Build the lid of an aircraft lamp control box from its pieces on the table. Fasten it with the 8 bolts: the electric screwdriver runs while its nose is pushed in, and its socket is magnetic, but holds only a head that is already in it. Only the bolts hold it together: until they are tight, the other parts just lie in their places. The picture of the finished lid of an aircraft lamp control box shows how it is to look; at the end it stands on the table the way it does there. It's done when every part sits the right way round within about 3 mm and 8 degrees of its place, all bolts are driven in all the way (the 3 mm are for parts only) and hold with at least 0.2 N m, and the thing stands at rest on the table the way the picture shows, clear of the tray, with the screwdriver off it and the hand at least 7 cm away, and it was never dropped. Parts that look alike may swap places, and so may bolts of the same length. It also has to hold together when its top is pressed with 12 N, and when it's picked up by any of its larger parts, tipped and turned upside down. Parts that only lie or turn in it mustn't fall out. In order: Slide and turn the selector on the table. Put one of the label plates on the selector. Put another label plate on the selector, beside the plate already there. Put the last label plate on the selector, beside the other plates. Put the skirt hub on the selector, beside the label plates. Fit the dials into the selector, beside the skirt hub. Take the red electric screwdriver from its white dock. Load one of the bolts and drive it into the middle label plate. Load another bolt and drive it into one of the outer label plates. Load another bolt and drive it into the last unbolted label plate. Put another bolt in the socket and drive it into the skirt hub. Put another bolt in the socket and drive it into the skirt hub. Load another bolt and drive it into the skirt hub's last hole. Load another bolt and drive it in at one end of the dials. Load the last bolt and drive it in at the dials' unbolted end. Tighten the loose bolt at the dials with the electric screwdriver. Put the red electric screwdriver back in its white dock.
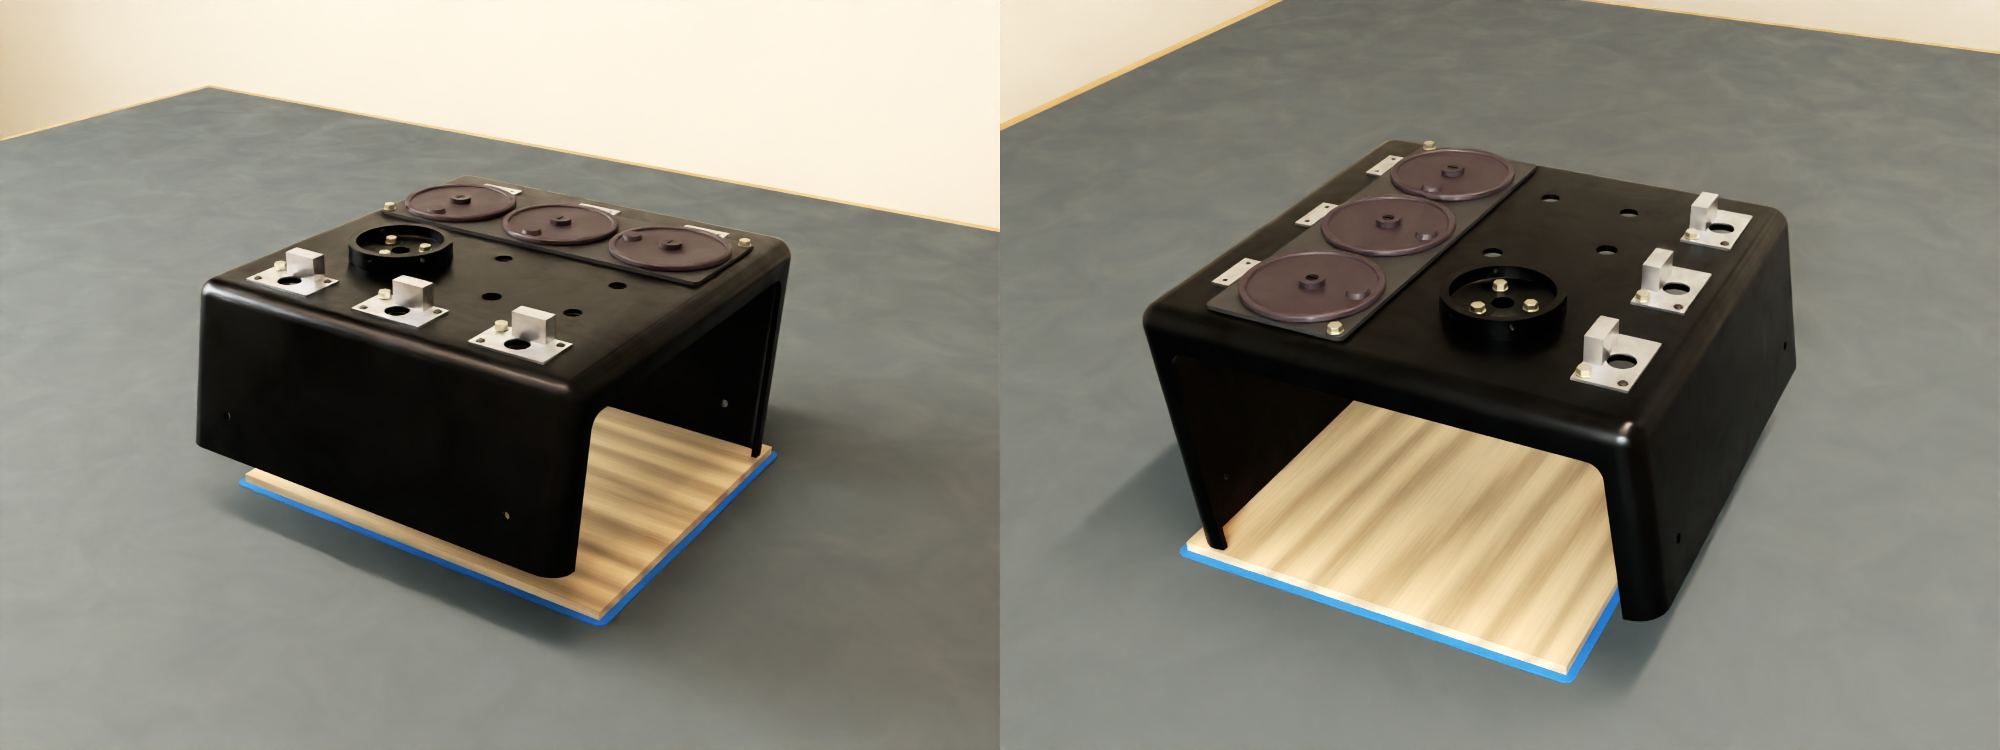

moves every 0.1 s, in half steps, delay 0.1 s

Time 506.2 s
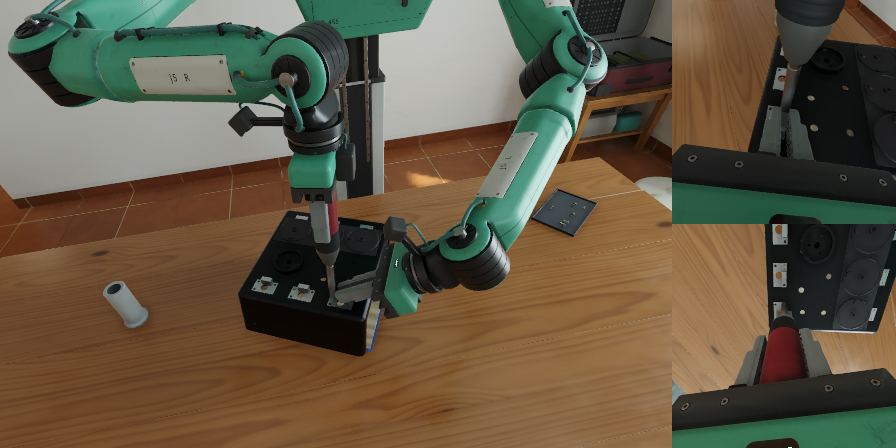C543 R488583342498600494511506599036e403531382 L490616339416552517526511596007e587559403

hold
hold
Re508538508
hold
hold
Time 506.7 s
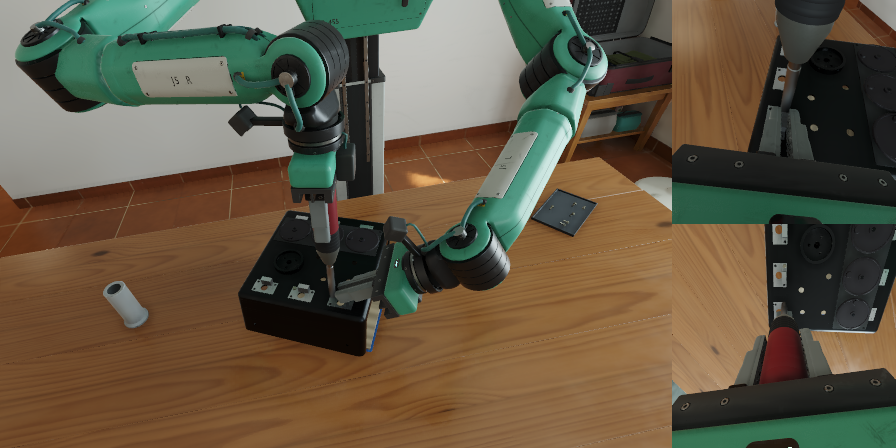C543 R488583342498600494511506599036e403534382 L490616339416552517526511596007e587559403

hold
R502508502
hold
R500508502
hold
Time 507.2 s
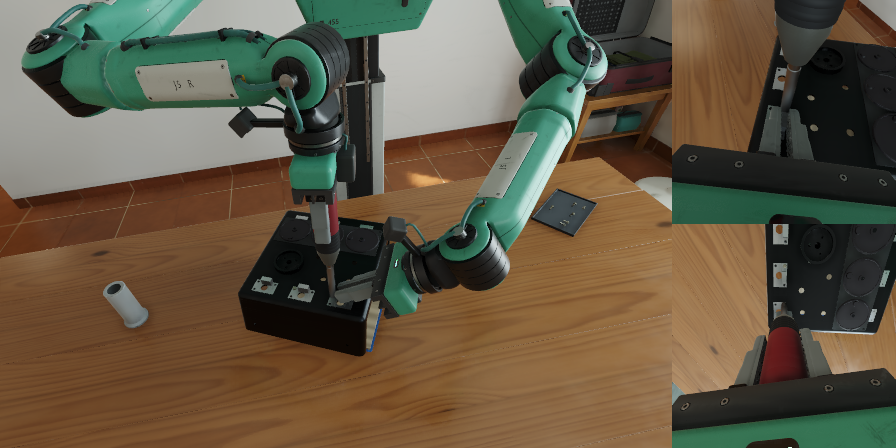C543 R488583342498600494510506599036e404536383 L490616339416552517526511596007e587559403

R500508504502500500500
hold
hold
hold
Re506518504 L502500500498500500512
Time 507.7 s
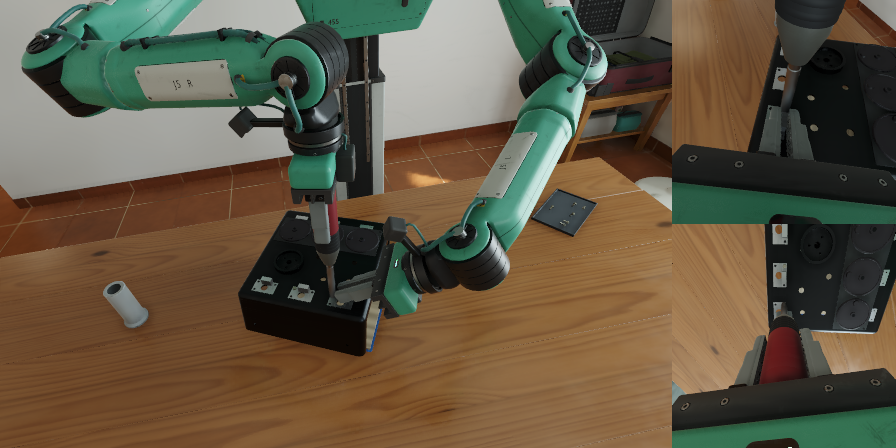C543 R488583342498600494511506599036e404536383 L490616339416552517526511596007e587559403

hold
L500500502
hold
hold
hold
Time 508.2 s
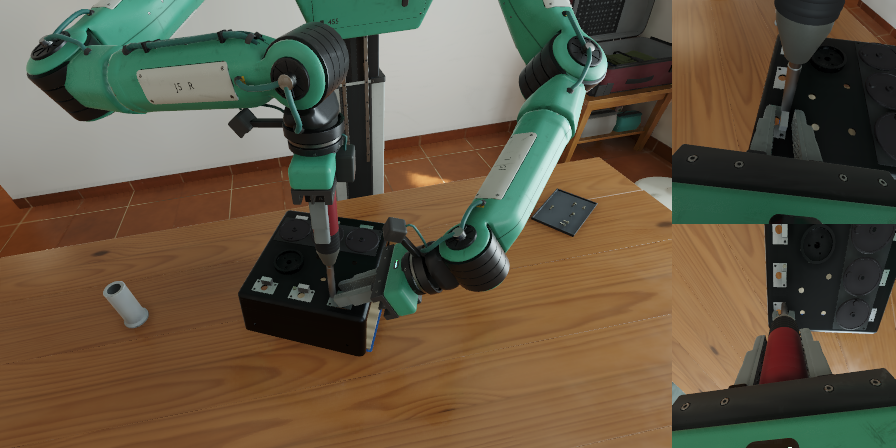C543 R488583342498600494511506599036e404538383 L490617339416552517526511596019e587559403

hold
hold
hold
hold
hold
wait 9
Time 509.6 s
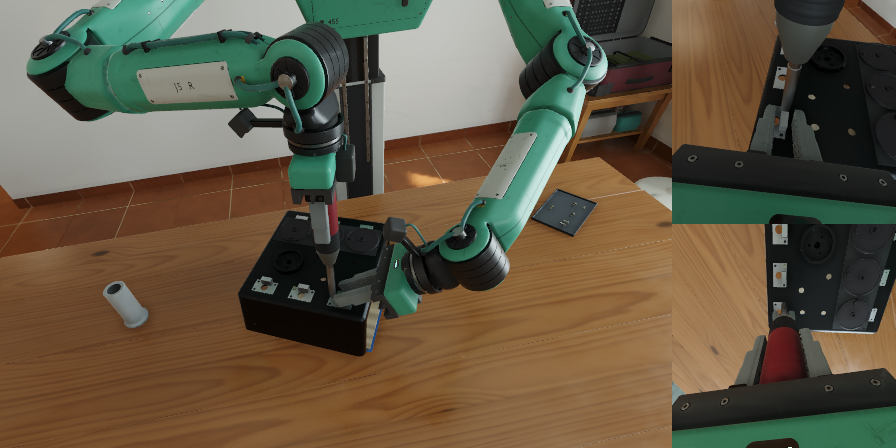C543 R488583342498600494511506599036e404538383 L490616339416552517526511596019e587559403

hold
hold
hold
hold
hold
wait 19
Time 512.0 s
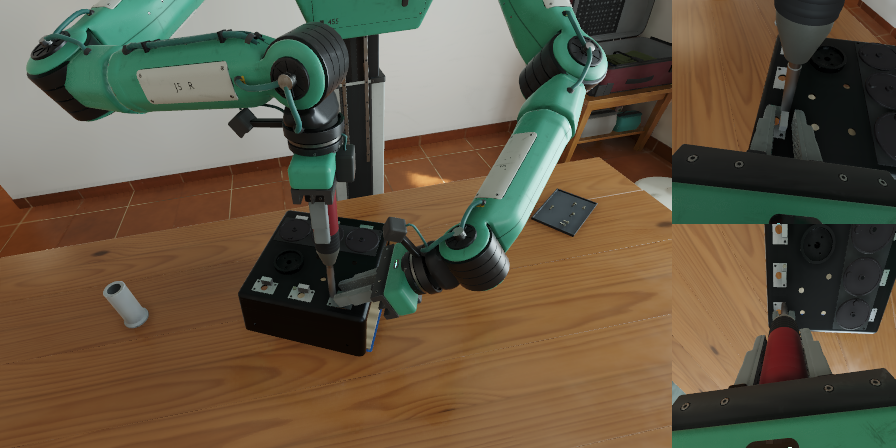C543 R488583342498600494511506599036e404538383 L490616339416552517526511596019e587559403

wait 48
L502496502
R500504502 L504494502
R500496502 L508492500
R502486504 L516488498500502500500
R502476506 L528482496
R504460506 L542472496
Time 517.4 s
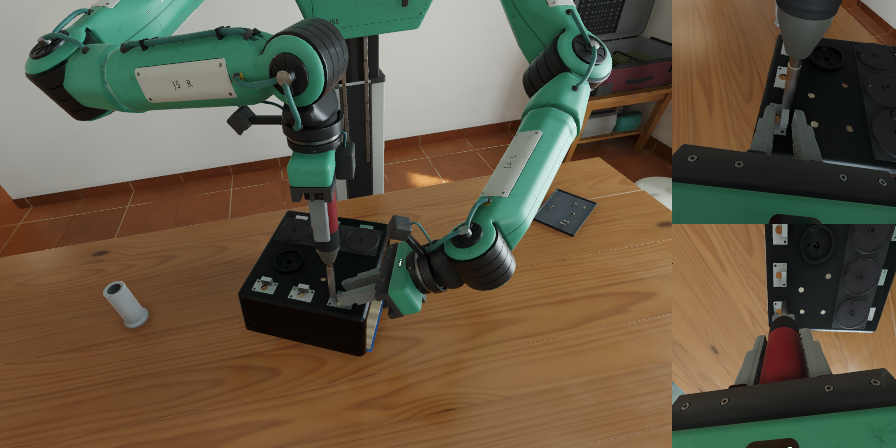C543 R488582342498600495511505599036e404537383 L492615338416552518527511596019e588558403

R516450512 L556468503500496504500
R540458522 L566474523504488512500
R560472529502500500500 L576490541508478522500e599534559
R572482533 L579502557510472532500
R576486537502500498500 L579508565510468538500
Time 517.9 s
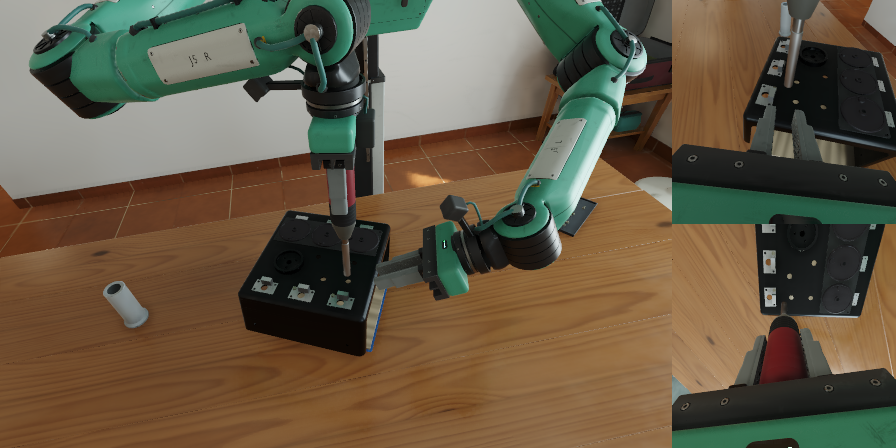C543 R496574346498600497511504599036e409535380 L508610343410543510515510598019e606560409

R574486539502500498500e554486477 L577510569510466540500
R570484539502500498500e554470473 L577510569514468538500
R570482535502500500500 L579512569522470532500
R566484533502500498500 L577516563534474520500
R558488529502500498500 L570516549548482504500
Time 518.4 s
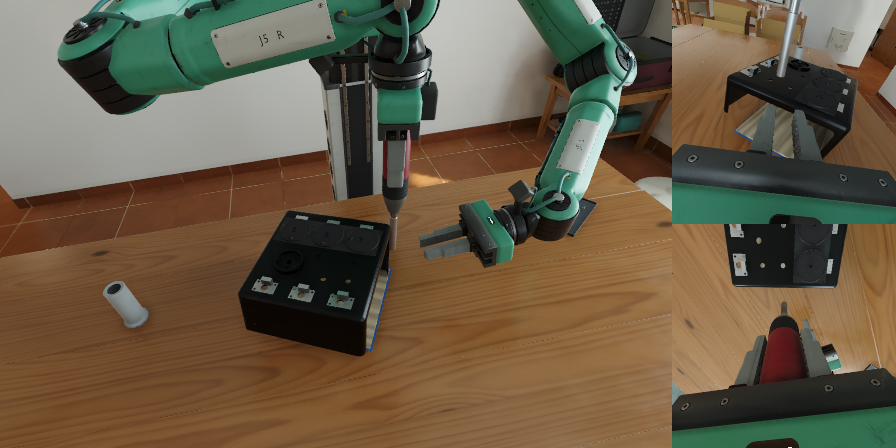C543 R515571356499600499511501599036e424532373 L528613360402515486486496599019e628575440

R542492522e540494490 L560518539558486491500
R526494516e526486492 L556520535562486485500
R512494510 L556520533562484485500
R504494506e506490496 L556518533562482485500
L556518533560480483500e546430490
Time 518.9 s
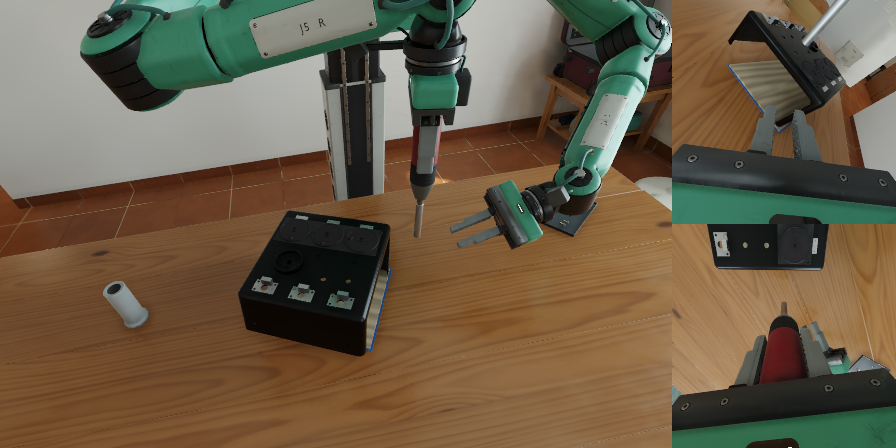C543 R524570360500600499511501599036e433530371 L544618369406531484469450581019e643564448

L556518533560478483500
R498496502502500500500 L556518531558474483492
L556518535556470483500
L556516535554468483500
L558516535554466483500
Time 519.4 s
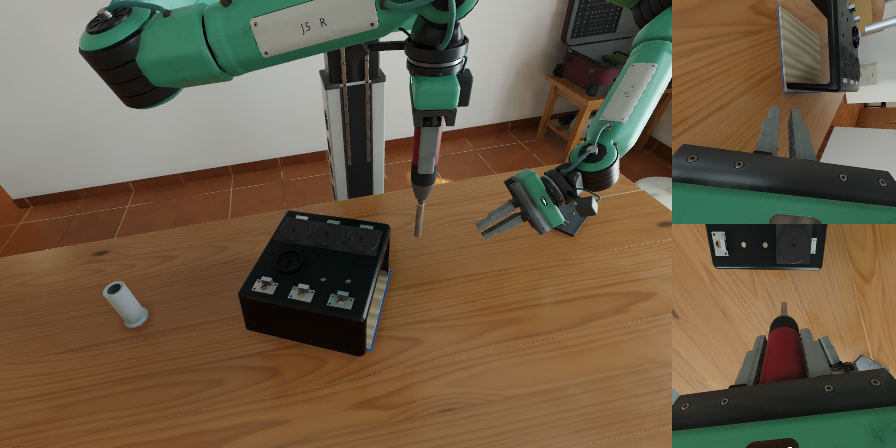C543 R524570360500600500511500599036e433530371 L559623377417553485445424536011e654547447

L556518533554464483500
R496496502 L556518535552462480500
L556516537550460480500e510432478
L560516535546458480500
L560516535544456480500
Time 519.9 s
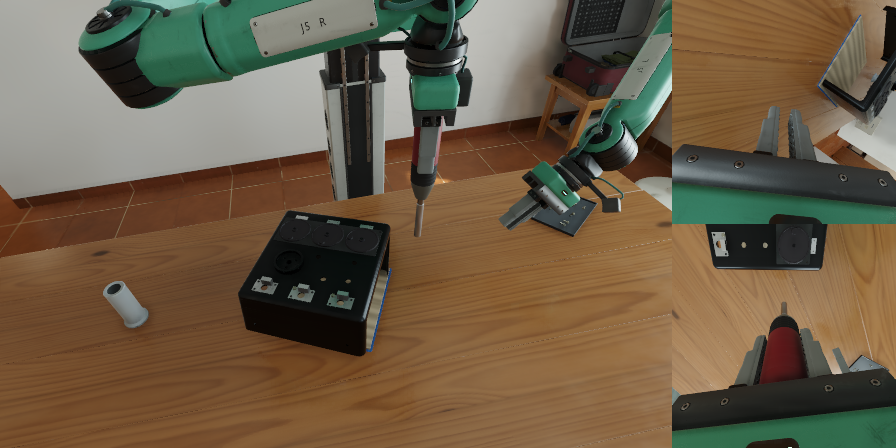C543 R524570360500600500511500599036e433529371 L575628386431572488431431479011e660530445

L562516537544452478500e504446484
L558514537540452478500e504460494
L558516537538450478500e506474504
L558516535536448478500e506484510
L558516533534446478500e510496520
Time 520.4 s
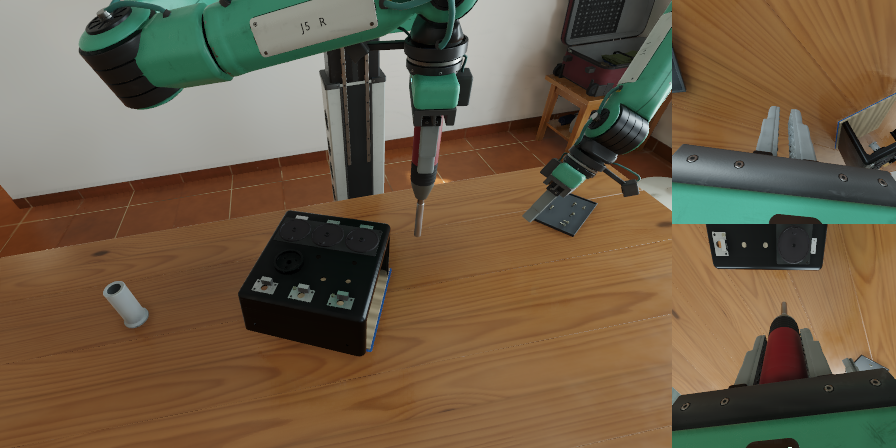C543 R524570360500600500511500599036e433530371 L591633395451587492442460429011e662517444

L556514533530444478500e514506532
L558516535528442478500e516518544
L560512533524442476500e516524550
L560512535522442476500e514528552
L558512533520440476500
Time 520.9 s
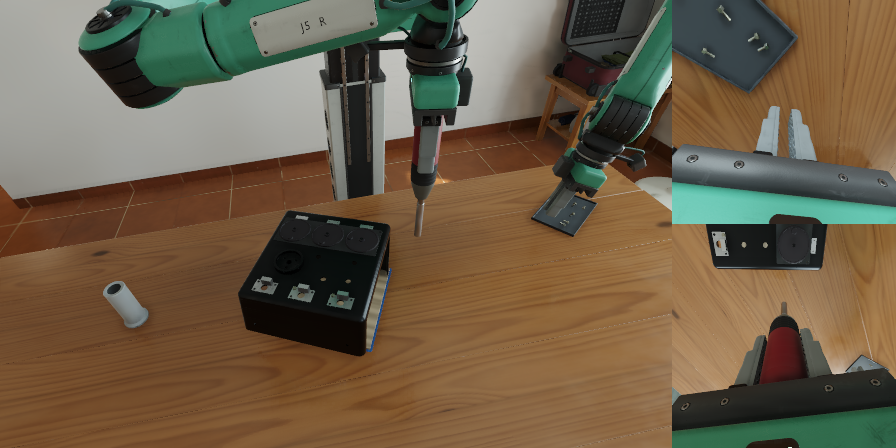C543 R524570360500600500511500599036e433529371 L607637403473596495481490402011e666519454

L560510533516438476500
L558512531512440474500
L554514530510444476500
L546512526508452480500
L534508520504466486500
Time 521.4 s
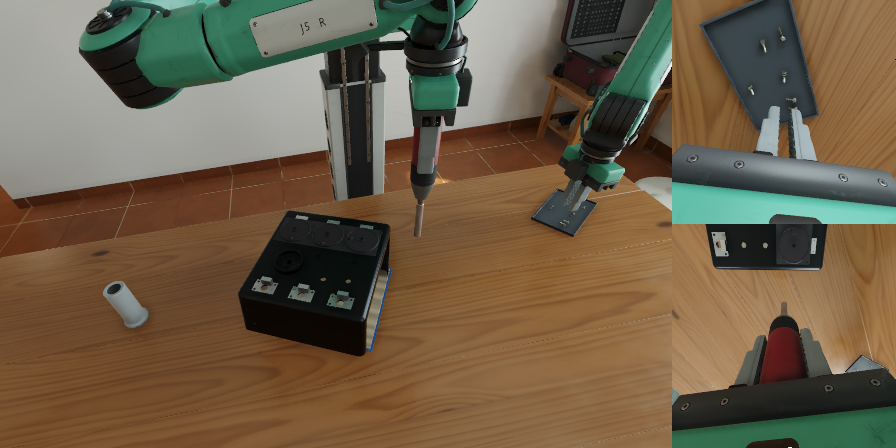C543 R524570360500600500511500599036e433530371 L622641410495600499532501405011e668521463

L520502512502480490500
hold
hold
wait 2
L498498502
hold
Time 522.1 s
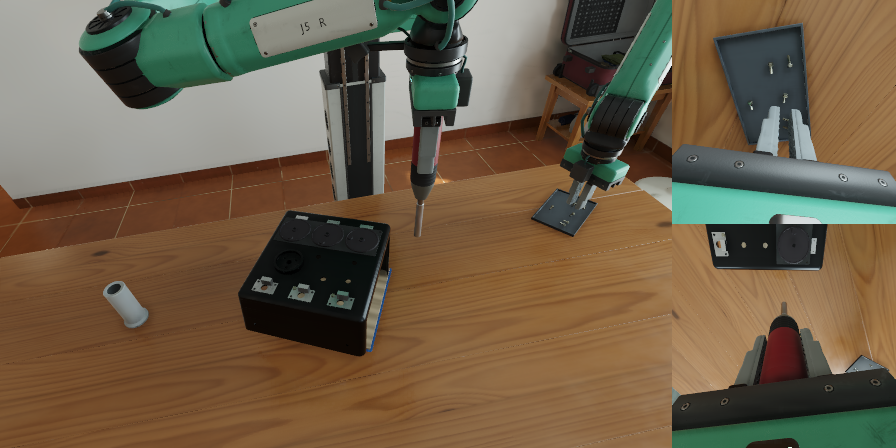C543 R524570360500600500511500599036e433530371 L626642412500600500543500410011e668522464

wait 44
L498498502
L498502502
L498506502
L496516502500498500500
L496524502498496500500
L498528502
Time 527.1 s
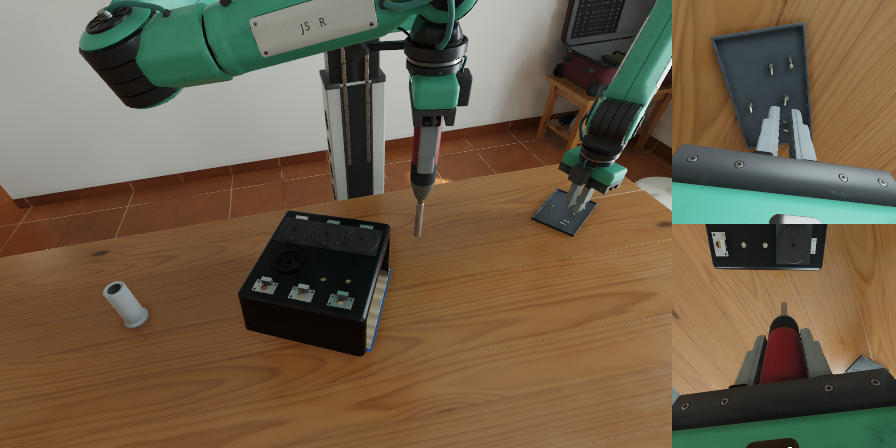C543 R524570360500600500511500599036e433530371 L626645412500600500544500410011e668523463

L498526502
L498518500
L498510502e496516500
L498506502
L500504502e498514506
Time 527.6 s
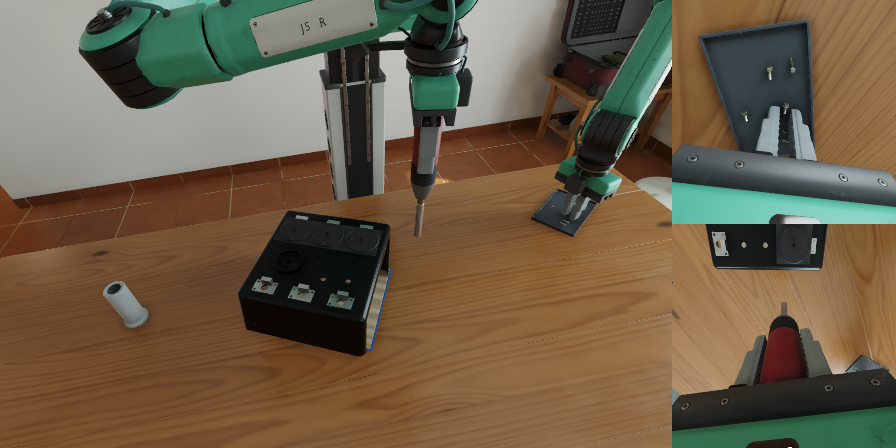C543 R524570360500600500511500599036e433530371 L626650412500600500545500411011e667527462

hold
hold
hold
L498498502500500500489
hold
hold
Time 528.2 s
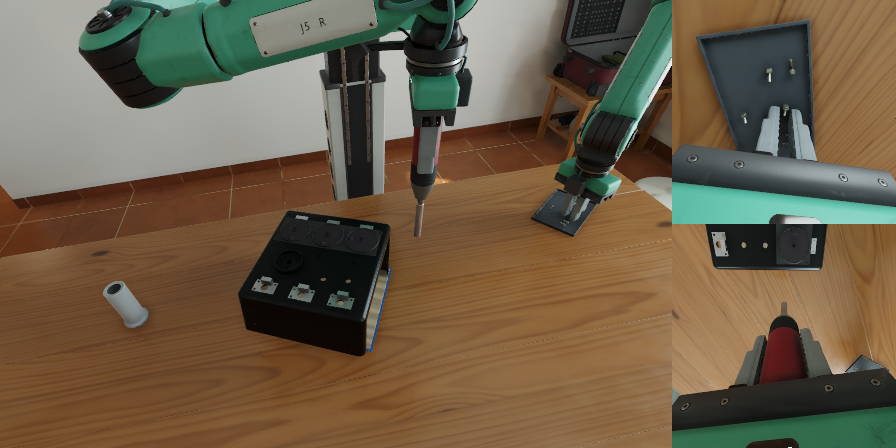C543 R524570360500600500511500599036e433530371 L626651412500600500545500411008e667528463

hold
hold
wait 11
L498494502
L498488502
L494476498500506502500
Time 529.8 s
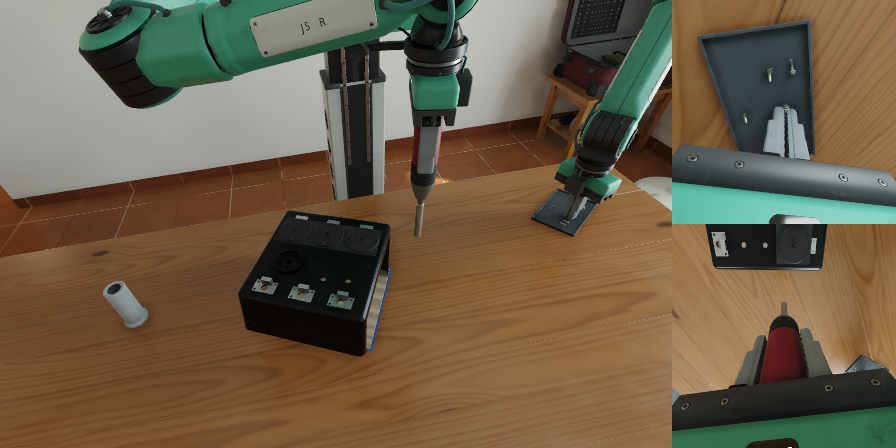C543 R524570360500600500511500599036e433530371 L626650412500600500545500411002e667528463

L482462492498514506500
L466458484496528512500
L450468478494546518500
L436478469490558522500
L432482469488560524500
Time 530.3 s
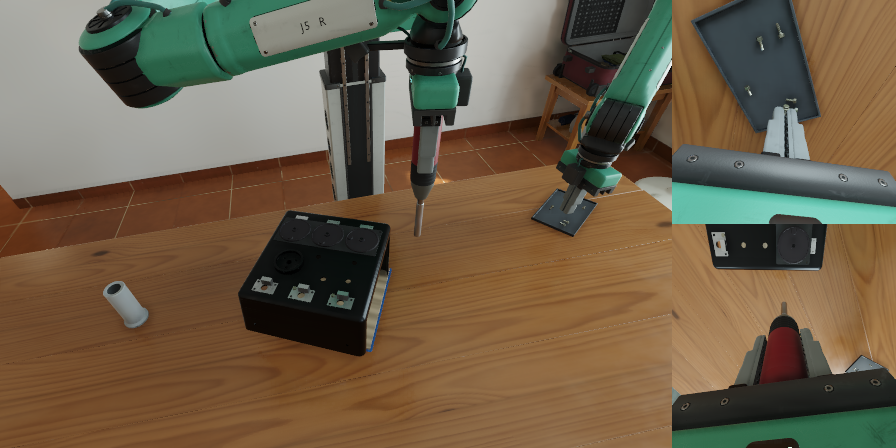C543 R524570360500600500511500599036e433530371 L619643408490599498521500402002e668525464

L430480467484560524500e492500470
L430480467482558524500
L430478467480558524500
L432478467476558524500
L432478467472558524500
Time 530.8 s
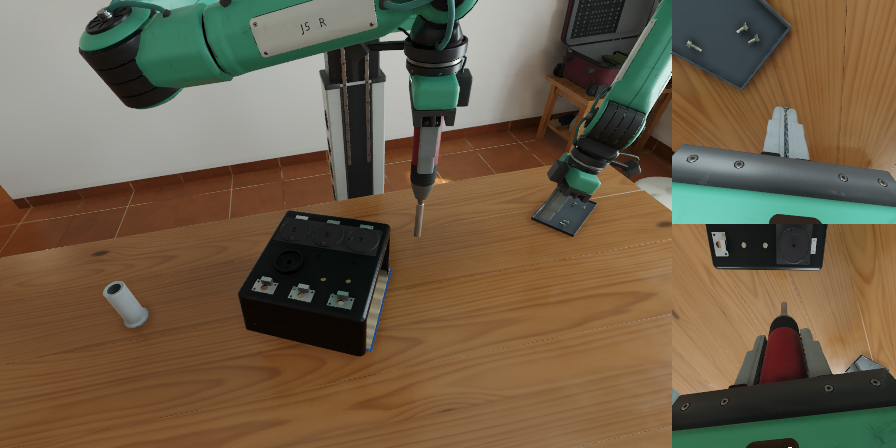C543 R524570360500600500511500599036e433530371 L601638399467594495470484406002e666526457

L430480469470556522500
L430482471468554522500
L434482471464554522500
L434480471462552522500
L434480471460550520500
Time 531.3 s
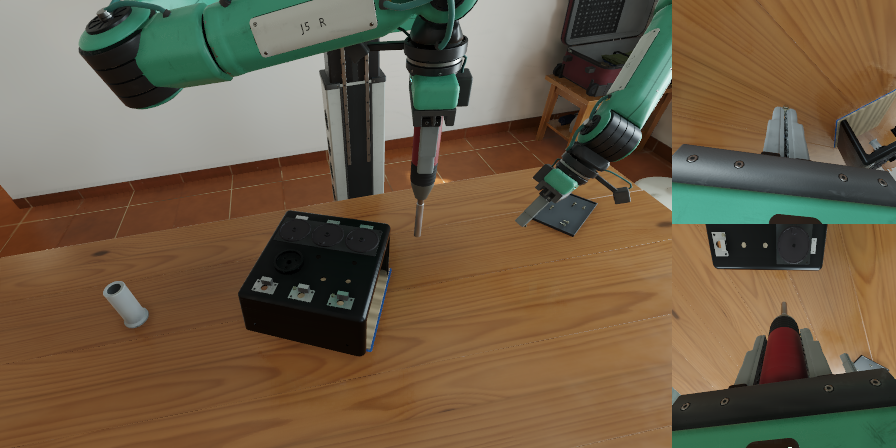C543 R524570360500600500511500599036e433530371 L584634391445583491437452440002e663531453

L432480471458548520500
L432480471454546520500
L432478471452544520500
L434478469450542518500
L436478469450540518500
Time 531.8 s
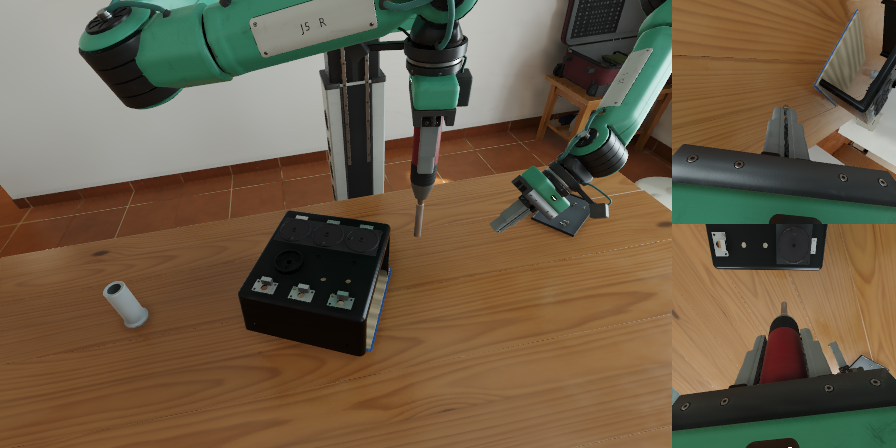C543 R524570360500600500511500599036e433530371 L567629383427568488433426493002e658542451

L438478469448538518500
L436476469446536519500
L434476469444532517500
L434476469442530517500
L436476469440528517500
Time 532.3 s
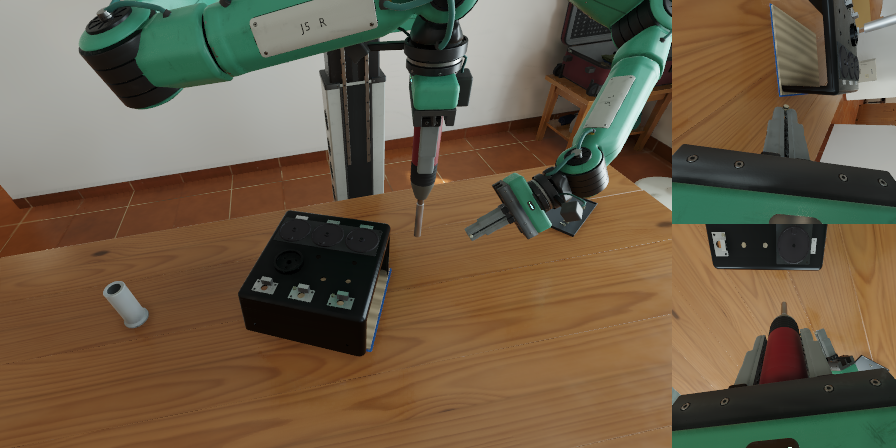C543 R524570360500600500511500599036e433530371 L550623375414548486452427549002e650557450

L438478469440526517500
L438476469440522517500
L436476467438520517500
L434476467436516515500e432556485
L436476469438512515500
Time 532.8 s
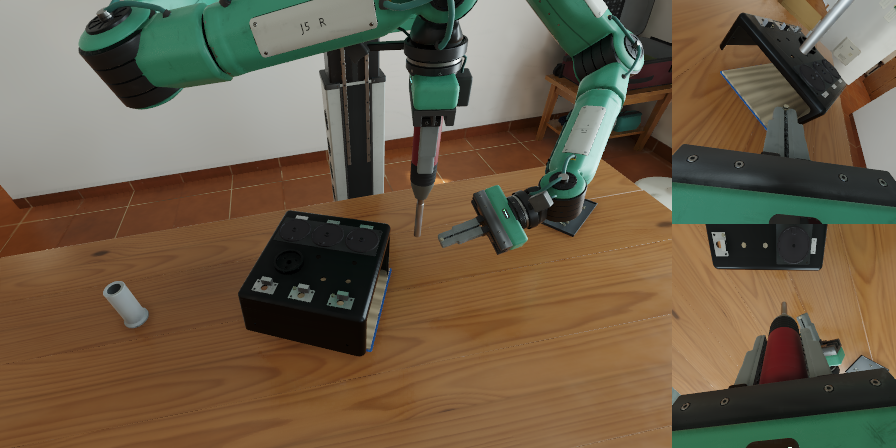C543 R524570360500600500511500599036e433530371 L534617366404526486476460589002e636574450

L442478473442510513500
L452482480452508512500
L466486486466504510500
L480490492480502506500
hold
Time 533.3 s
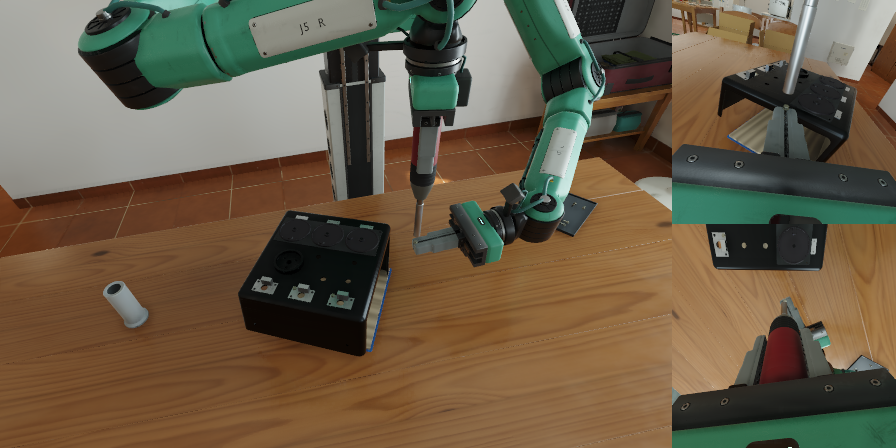C543 R524570360500600500511500599036e433530371 L523613360402509485485498599002e621584448

hold
hold
hold
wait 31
R498500504
R496504504
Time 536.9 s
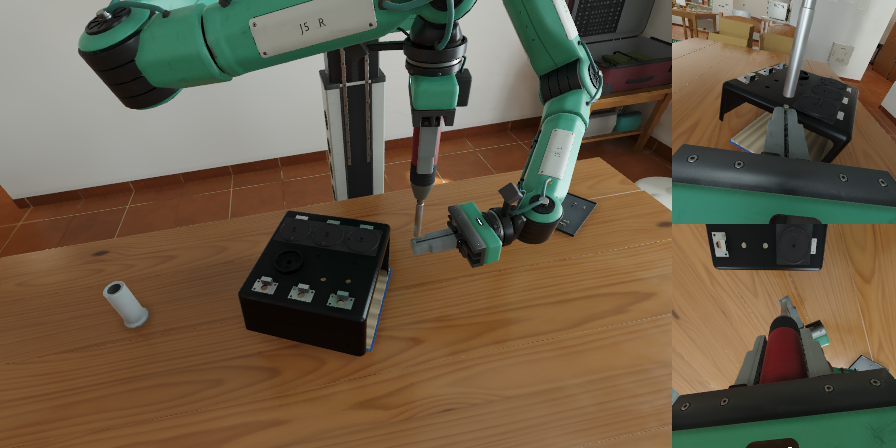C543 R524570360500600500511500599036e433530371 L522613359401508485485500599002e620585447

R494508502
R496508502
R498508502
R498506502
R498504502
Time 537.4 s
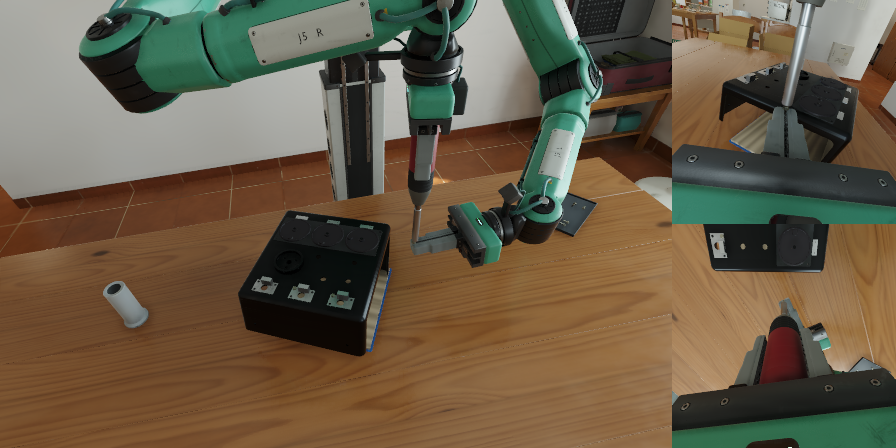C543 R523573360500600500511500599036e432531371 L522613359401508485485500599002e620585447

R500502502
R500504504
R500504504
R498506502
R498506502
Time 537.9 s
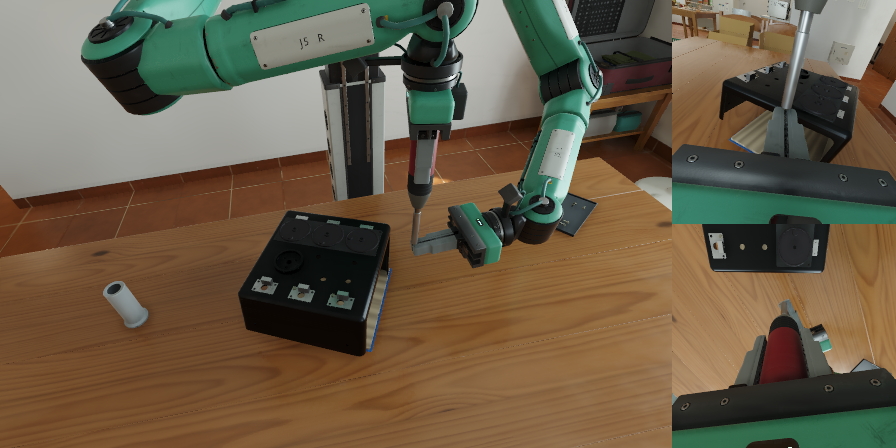C543 R523574360499600500511500599036e432532372 L522614360402509485485500599002e620585447

hold
R500504502 L498492502
L498492502498500502500
hold
R500502504498500498500 L498494502
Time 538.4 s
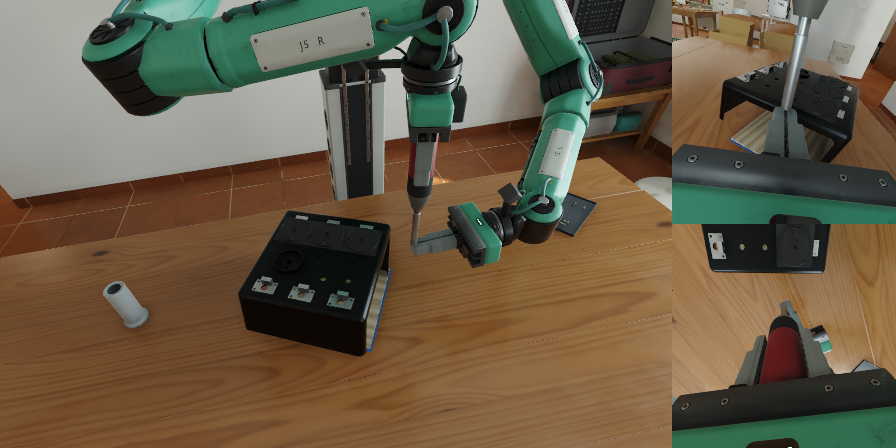C543 R523575360499600500511500599036e432532372 L522613359402509485485500599002e620585447

R498500504
R498496502
R500494502
hold
hold
